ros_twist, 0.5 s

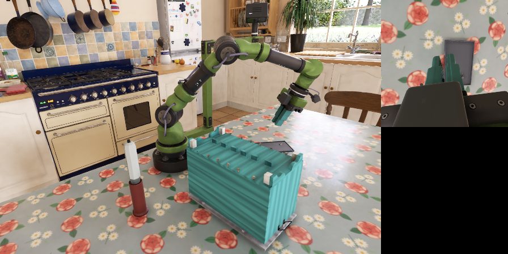R 247 339 161, -35 -23 -91, -90 35 26, 10. Camera 718 -415 500, -75 53 -39, 59 80 -5

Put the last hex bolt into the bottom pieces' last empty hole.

twist: {linear: {x: -0.062, y: 0.174, z: -0.116}, angular: {x: -0.29, y: -0.21, z: -0.22}}
gripper: {position: 0.010}
